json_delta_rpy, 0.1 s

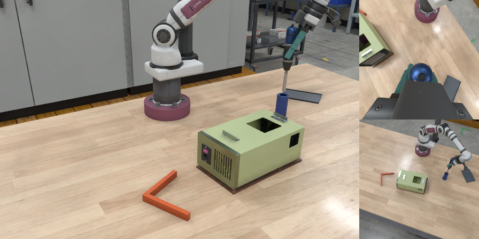R 256 314 241, -25 -34 -91, -82 57 1, 33. Camera 1120 -579 583, -78 44 -44, 49 87 0

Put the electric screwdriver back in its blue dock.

{"arm": {"position": {"x": 0.0, "y": 0.0, "z": -4.5}, "grip": 0.00}}
